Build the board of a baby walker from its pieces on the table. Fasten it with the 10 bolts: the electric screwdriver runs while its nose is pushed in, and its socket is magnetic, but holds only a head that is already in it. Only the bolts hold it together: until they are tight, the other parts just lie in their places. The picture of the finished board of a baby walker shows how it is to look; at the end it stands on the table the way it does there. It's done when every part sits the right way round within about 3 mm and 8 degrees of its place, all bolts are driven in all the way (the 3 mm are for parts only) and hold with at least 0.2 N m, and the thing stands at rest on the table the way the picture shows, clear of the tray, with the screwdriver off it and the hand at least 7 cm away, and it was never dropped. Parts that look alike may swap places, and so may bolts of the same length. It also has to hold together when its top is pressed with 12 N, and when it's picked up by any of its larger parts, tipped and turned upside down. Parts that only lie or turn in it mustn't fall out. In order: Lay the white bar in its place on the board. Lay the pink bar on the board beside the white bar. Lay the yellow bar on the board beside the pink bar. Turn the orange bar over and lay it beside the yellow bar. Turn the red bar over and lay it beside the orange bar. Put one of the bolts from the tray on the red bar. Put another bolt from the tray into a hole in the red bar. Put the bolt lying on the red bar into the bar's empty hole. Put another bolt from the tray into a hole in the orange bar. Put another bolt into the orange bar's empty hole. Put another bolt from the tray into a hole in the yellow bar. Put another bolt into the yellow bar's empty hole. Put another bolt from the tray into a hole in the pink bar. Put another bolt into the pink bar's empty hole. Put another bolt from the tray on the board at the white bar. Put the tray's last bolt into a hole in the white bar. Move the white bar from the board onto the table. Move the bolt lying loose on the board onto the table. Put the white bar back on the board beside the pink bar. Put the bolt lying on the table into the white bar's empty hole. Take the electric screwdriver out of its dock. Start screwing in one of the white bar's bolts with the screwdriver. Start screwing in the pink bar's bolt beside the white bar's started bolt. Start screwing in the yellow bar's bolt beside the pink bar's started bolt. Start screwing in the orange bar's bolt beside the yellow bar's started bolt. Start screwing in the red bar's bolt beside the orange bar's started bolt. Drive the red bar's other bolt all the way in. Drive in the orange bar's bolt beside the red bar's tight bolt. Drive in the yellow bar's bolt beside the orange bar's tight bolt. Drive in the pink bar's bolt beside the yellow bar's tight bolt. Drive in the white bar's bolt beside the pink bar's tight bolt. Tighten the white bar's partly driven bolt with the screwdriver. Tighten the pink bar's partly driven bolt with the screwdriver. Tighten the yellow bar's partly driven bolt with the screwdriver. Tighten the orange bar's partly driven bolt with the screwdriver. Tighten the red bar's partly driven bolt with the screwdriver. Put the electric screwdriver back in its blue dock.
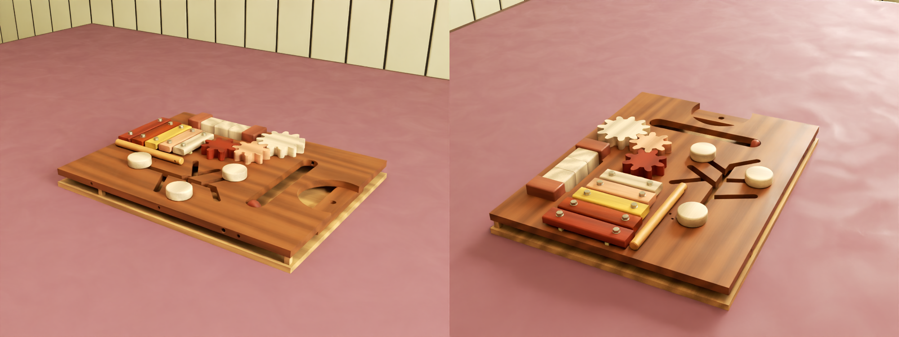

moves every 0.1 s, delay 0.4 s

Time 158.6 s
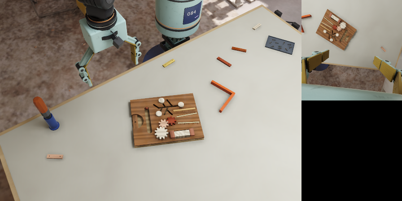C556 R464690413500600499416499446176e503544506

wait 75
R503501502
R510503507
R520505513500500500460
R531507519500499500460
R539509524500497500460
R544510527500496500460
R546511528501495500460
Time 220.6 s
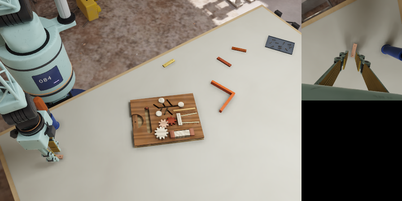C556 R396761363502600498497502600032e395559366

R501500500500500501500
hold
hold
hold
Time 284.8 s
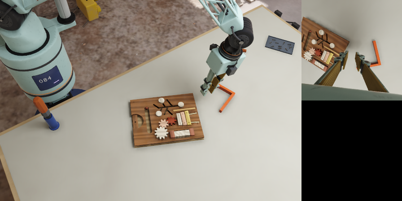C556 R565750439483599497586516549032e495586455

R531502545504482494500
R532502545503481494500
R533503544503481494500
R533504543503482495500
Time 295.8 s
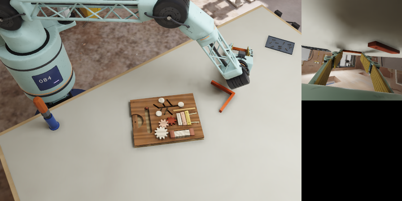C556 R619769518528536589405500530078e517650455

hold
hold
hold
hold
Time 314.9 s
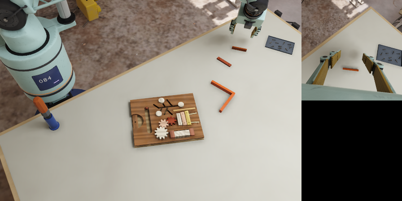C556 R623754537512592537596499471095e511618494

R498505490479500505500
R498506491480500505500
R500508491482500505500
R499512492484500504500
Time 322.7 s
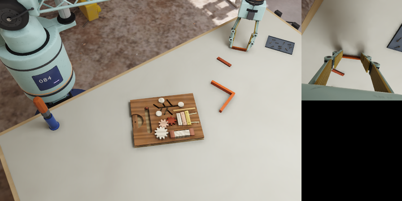C556 R621767527494597476596499472078e515659519

R497489483509506489500
R496491480510506488500
R496492477511507488500
R495494477513508487500
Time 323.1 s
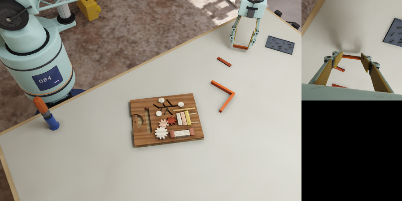C556 R621760524499598479595494468078e514642516

R495496476514508487500
R494497476514508487500
R494497477514507489500
R495498479513507490500
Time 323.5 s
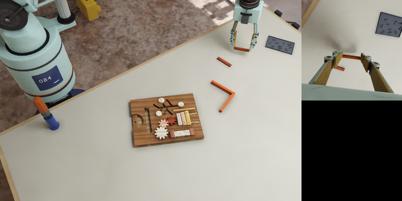C556 R619757515515598491589483457078e509615506

R497499482512506492500
R499501485509504494500
R499502488508503495500
R499501490507502496500
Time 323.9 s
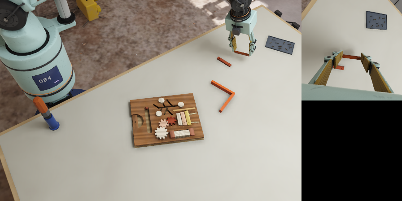C556 R617755506533594506579476444078e503597493

R499500491506502496500
R499500492505502497500
R499501493505502497500
R499501492505502496500
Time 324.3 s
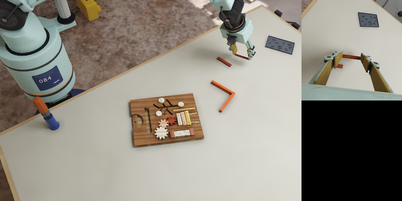C556 R616756500541590514574476437078e501593484

R499501491506502496500
R498501491507502496500
R499500490507503496500
R498501488508503495500
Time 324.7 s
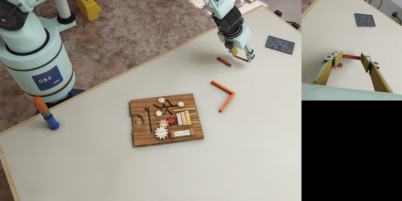C556 R615756496546586519570477432078e501592479

R498502485511504494500
R498503481513504492500
R498504478516504491500
R497506476517504490500
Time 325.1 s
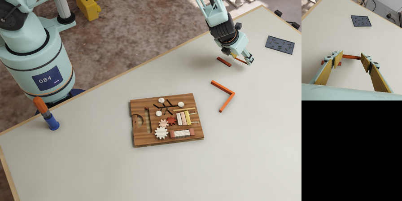C556 R614756492552582524566480427078e501592474

R497507477518504491500
R497508478517503491500
R497513480514502493500
R497518483511501495500
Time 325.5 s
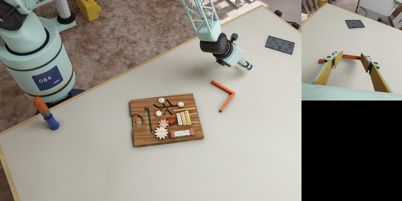C556 R613758484562571534559487420078e502595463

R497518490
R498516497
R499509501
R500504501500501500500
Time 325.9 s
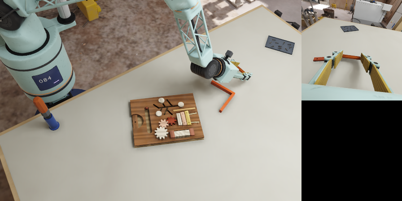C556 R612762475570557544554497416078e504606448

hold
hold
hold
hold
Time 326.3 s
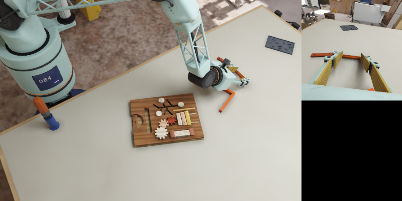C556 R612767473571553546554499416078e506614444

hold
hold
hold
hold
R500499500500500500515
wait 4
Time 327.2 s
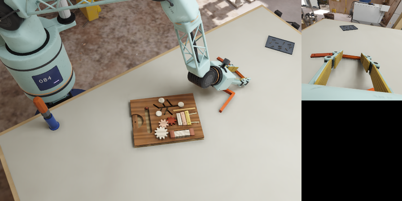C556 R611767473571553545554500416078e506614444

hold
hold
hold
hold
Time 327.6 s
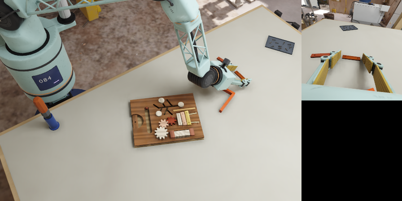C556 R611767473571553545554500416093e506613444

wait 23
R500499500
R500492500499499500500
R500485500497498500460
R500483500492496501460
R501486501487493502460
R501488501484491502460
R501490500483490502463
R501491500483489503500
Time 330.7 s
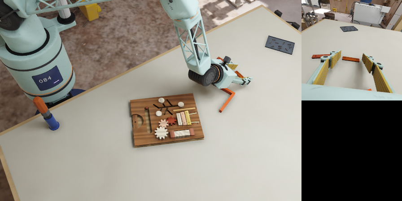C556 R611764473571554545555498416093e505611444

R501492501483489503500
R501491501483489503500
R500492501484488504500
R501492500485488504500
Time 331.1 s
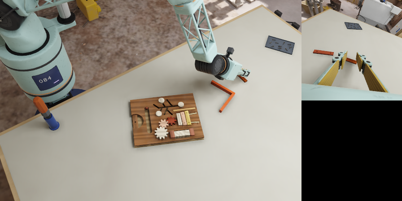C556 R612759473564565541566481427033e502601448

R501492499485488504500
R500494499486488504500
R499495499487488504500
R499499498487488504500
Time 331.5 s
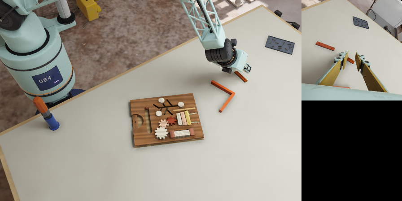C556 R612756474556575536576470443032e500595454

R498502500487487504500
R499505500488486505500
R500506501488486505500
R501506500488486505500
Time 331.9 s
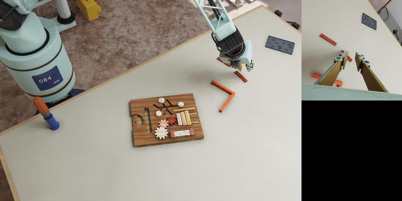C556 R612753473545584529587465466032e499591458

R500506501488485506500
R500507501488484507500
R501507501489484507500
R501506500490485506500
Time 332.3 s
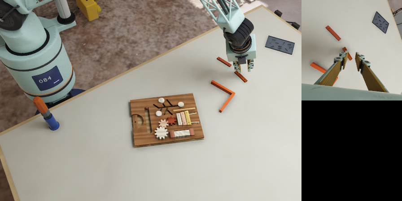C556 R613754473535591522594467490032e500593462

R501507500490485507500
R501507502491484507500
R501507502491484508500
R501508501492485507500
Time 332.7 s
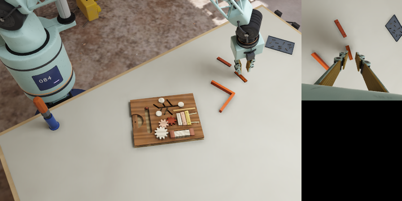C556 R613756474523596516596474514032e504599467

R502508502493486507500
R501510502495488506500
R501511501496491504500
R501512500498496502500
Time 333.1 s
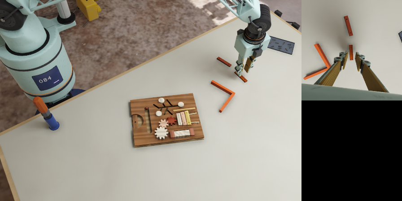C556 R613759474509599506591489540032e508607472

R500511500
R500508500500500500500
hold
hold
